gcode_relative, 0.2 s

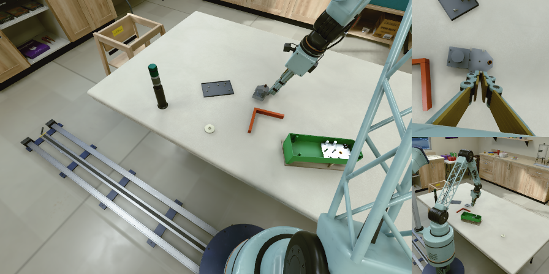R 754 -82 27, 14 24 -96, 87 -49 0, 6. Base. Head 2 57. Camera 50 213 664, 55 2 -84, 4 -100 0

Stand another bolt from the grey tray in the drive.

G91 G1 X0.1 Y-0.3 Z0.1 A-0.2 B0.0 C0.0 S10.6
